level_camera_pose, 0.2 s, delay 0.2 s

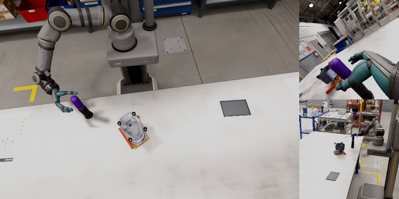R -405 700 360, 98 18 -9, -11 6 -99, 72, tips 12 -3 104, 17 81 105, 3 81 105. Base. Camera 870, -4 89 46, 100 4 0
R399675340598518491489506401072t500500500i500500500m500500500 B500500500

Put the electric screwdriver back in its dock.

R394673340598518491489506401072
